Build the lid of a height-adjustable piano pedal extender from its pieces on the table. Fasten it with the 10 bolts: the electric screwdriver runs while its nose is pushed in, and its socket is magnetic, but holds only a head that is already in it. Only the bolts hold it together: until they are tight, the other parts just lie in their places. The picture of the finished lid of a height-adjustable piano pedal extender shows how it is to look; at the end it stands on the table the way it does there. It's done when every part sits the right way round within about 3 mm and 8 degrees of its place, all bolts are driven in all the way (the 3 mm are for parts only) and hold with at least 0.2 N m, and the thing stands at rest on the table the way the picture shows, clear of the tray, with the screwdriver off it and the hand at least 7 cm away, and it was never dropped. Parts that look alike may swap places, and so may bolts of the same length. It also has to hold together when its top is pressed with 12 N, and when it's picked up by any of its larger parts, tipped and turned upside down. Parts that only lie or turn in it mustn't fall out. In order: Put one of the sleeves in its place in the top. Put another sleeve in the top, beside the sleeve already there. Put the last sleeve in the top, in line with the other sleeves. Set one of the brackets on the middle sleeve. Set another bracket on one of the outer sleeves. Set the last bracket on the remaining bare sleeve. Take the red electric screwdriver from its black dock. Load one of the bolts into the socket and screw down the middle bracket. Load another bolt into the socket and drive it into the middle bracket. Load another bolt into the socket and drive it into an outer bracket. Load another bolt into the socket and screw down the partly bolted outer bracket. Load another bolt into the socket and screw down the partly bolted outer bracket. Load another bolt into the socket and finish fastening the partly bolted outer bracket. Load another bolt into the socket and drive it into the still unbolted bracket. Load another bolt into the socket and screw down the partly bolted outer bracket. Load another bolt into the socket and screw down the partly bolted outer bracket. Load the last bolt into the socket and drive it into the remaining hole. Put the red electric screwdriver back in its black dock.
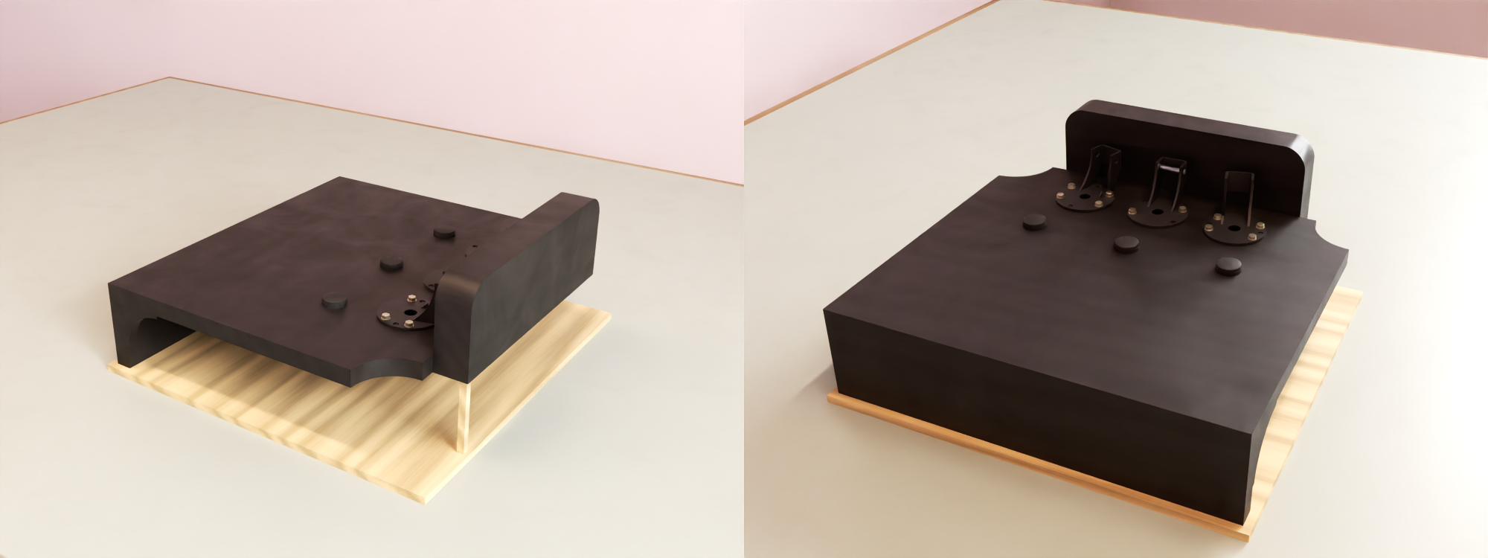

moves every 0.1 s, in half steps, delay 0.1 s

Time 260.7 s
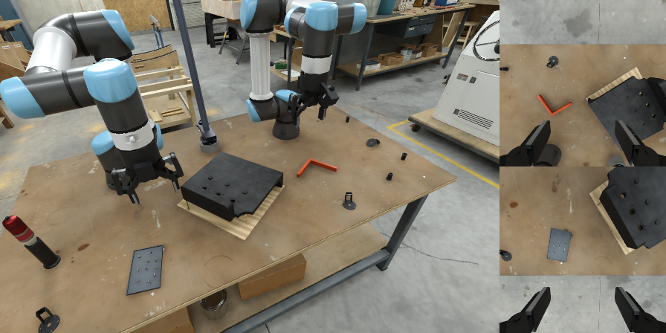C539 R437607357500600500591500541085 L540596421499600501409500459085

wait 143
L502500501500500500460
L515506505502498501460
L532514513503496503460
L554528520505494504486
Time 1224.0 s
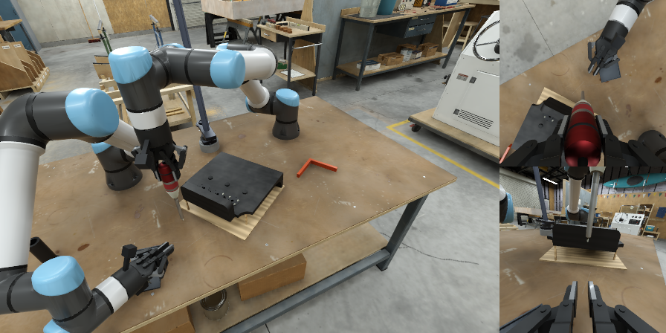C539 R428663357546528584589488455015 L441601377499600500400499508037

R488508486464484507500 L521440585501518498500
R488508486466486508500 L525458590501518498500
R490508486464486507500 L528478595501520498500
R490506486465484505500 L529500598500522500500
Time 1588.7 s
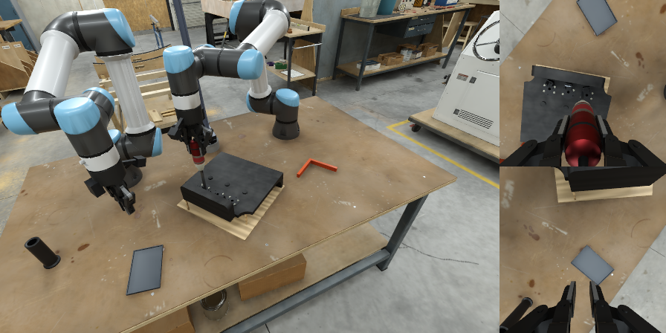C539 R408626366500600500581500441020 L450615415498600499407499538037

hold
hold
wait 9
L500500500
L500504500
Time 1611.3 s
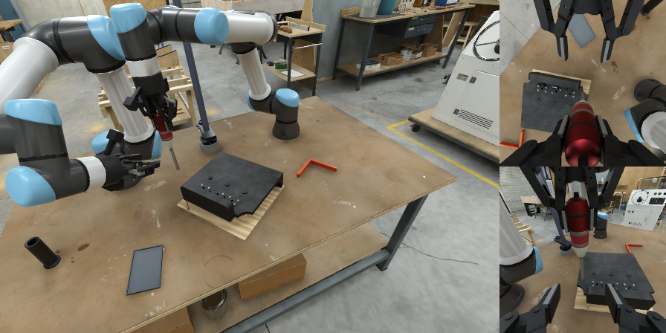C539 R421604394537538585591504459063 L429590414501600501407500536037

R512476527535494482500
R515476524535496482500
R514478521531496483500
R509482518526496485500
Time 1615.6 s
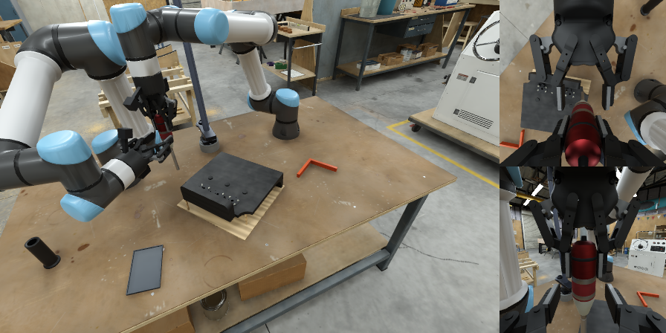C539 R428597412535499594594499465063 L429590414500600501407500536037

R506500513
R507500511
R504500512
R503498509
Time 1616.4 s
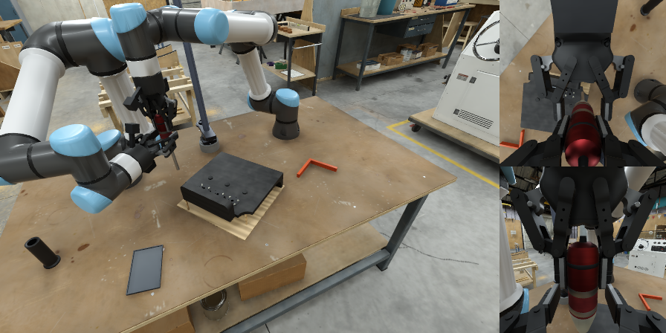C539 R430597415535499593593499465063 L429590414501600501407500536037

R500500500500500500460
R500500500500500500462
hold
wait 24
L500500500500500500518
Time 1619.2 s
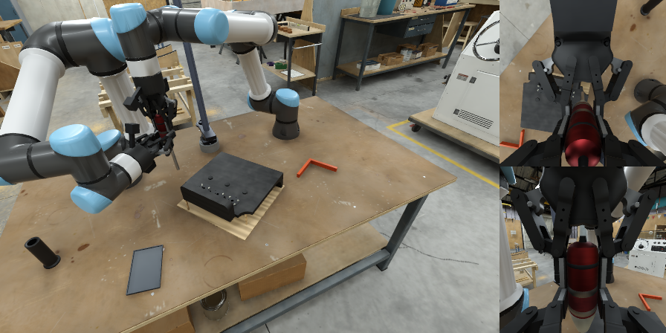C539 R430597415535499593593499465037 L429590414501600501407500536037

hold
hold
L500500500
hold
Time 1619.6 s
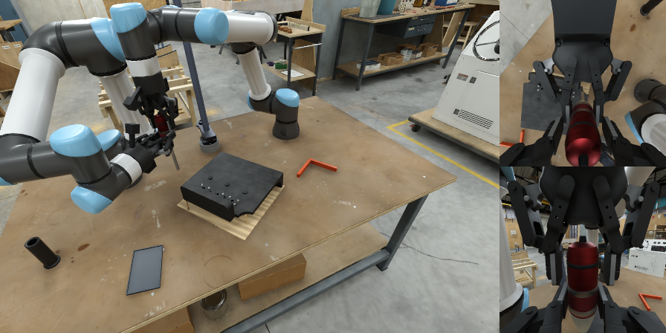C539 R430597415536499593593499464037 L429590414501600501407500536055

hold
L500494500
L502480501
L501464503
L501448504
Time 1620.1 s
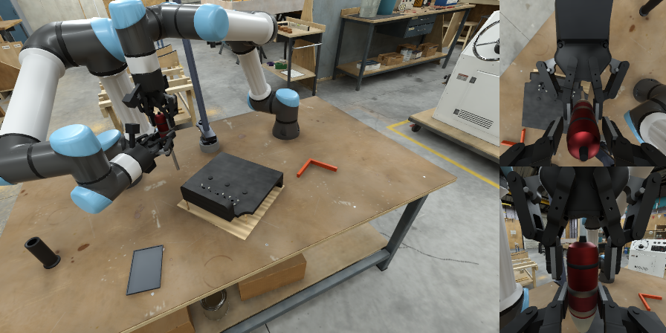C539 R430597415535499593593499465037 L429586414500600501407500536055

L499440504
L501438503
L502448501
L502460501
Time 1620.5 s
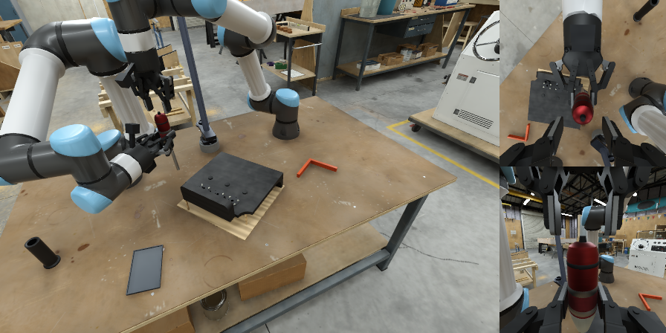C539 R430597415535499594594499465037 L430573415500600501407500536055

R492500498 L500478500
R478502489 L500490500
R459506478500498500500
R433510467500494500500
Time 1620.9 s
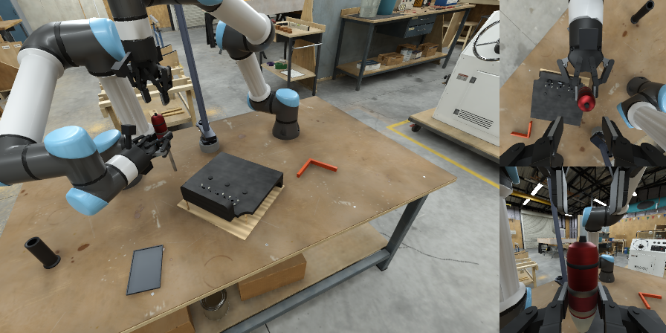C539 R425598413535499594594499465037 L430570415500600501407500536055

R416512460500492500500
R411512452500492500500
R409510449500492500500
R411508450500490500500
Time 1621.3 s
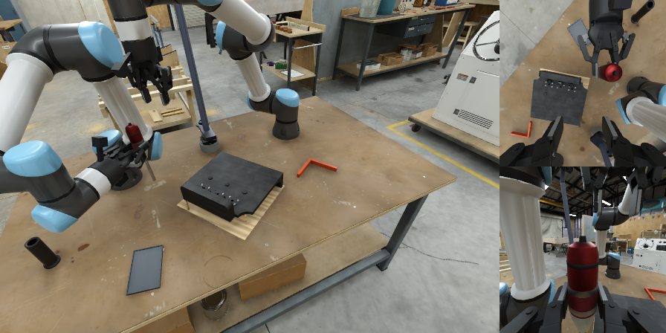C539 R406600403531499595595499469037 L430570415500600501407500536055

R411510452500490500500
R412508454500490500500
R410508454500492500500
R409510449500492500500
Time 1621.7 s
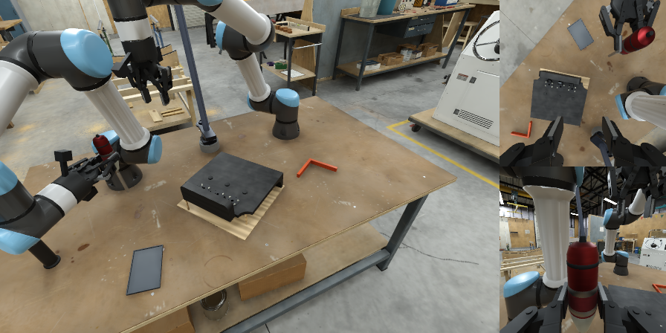C539 R386602393526500597597499474037 L430570415500600501407500536055

R410512447502492501500
R407514450502490501500
R406512454502490501500
R406508452500492500500
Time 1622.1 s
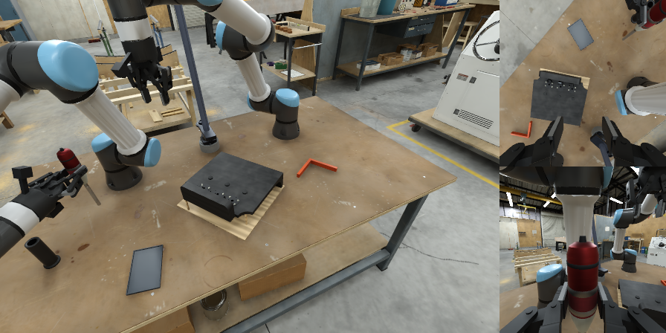C539 R367605382521500598598500479037 L430570415500600501407500536055

R406506448500492500500
R404508447500490500500
R406510448502490501500
R408508447502492501500
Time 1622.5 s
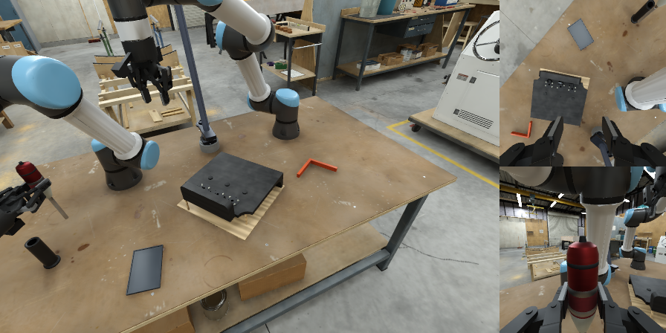C539 R346607371515501599599500485037 L430570415500600501407500536055

R413506450502492501500
R425506459
R444510471503494499500
R468518483
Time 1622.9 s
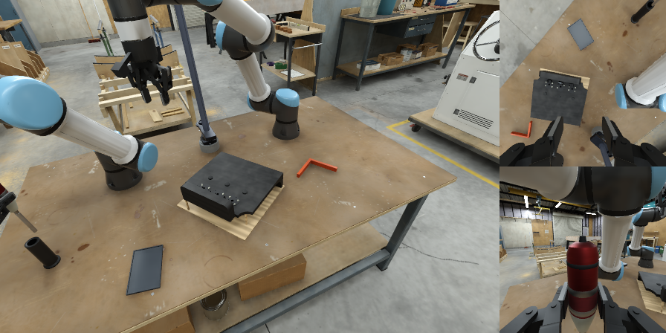C539 R330609362512500599599500488037 L430570415501600501407500536055

R485520493
R496514499
R500502500
hold
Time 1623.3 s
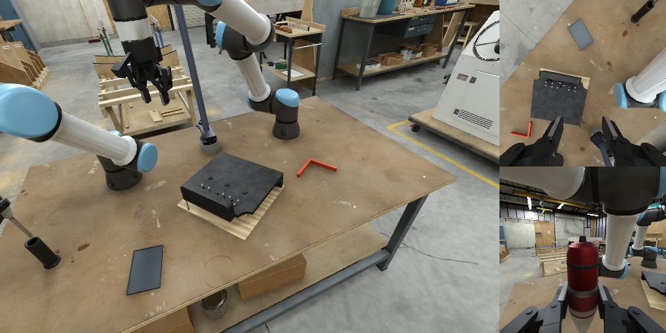C539 R328612361510500599599500490037 L430570415501600501407500536055

hold
hold
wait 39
R500506500
R500520500
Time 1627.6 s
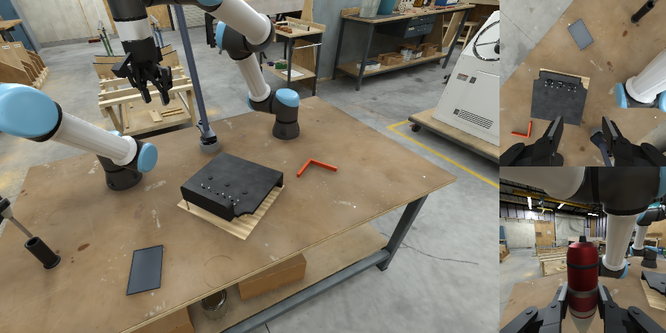C539 R328613361510500599599500490037 L430570415501600501407500536055

R501534498
R501546496
R501556498
R498568499
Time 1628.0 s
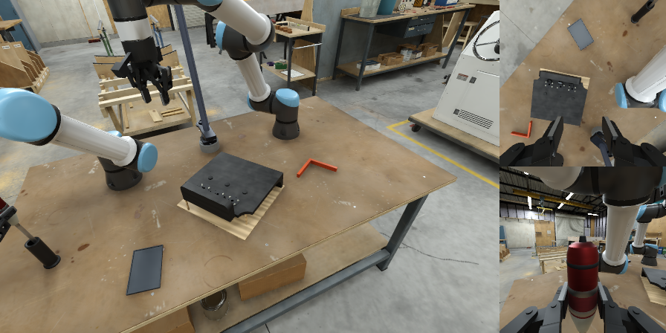C539 R328622360510499599599500490037 L430570415501600501407500536055

R498572499
R500570500
R500556500
R500540500
